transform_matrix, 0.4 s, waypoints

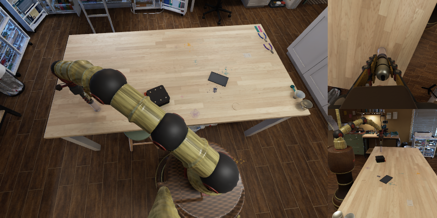R 532 633 155, -2 1 -100, -95 -31 2, 32. Base. Camera 39 197 985, 41 -4 -91, -9 -100 1
matrix: 0.309 -0.951 -0.022 0.532 -0.951 -0.309 0.010 0.633 -0.016 0.018 -1.000 0.155; gripper: 0.032
base: 0.000 0.000 0.000

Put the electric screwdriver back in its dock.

matrix: 0.309 -0.951 -0.022 0.533 -0.951 -0.309 0.008 0.631 -0.014 0.019 -1.000 0.155; gripper: 0.062
